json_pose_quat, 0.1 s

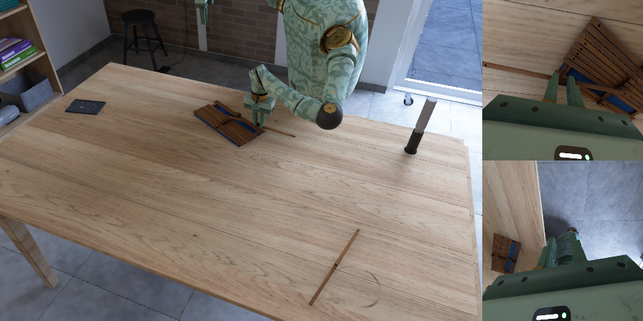R 490 -320 267, 1 0 -100, -45 -89 0, 27. L 420 239 57, -1 0 -100, 71 -71 0, 17. Base. Camera 863 1333 948, -23 -69 -68, -95 32 1
{"right": {"position": [0.490, -0.320, 0.267], "rotation": [0.001, 0.973, -0.230, 0.003], "gripper": 0.027}, "left": {"position": [0.420, 0.239, 0.057], "rotation": [0.001, -0.924, -0.383, 0.003], "gripper": 0.017}, "base": [0.000, 0.000, 0.000]}

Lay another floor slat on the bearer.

{"right": {"rotation": [-0.001, 0.973, -0.229, 0.003]}, "left": {"position": [0.445, 0.191, 0.057], "rotation": [-0.001, -0.947, -0.320, 0.000], "gripper": 0.000}}
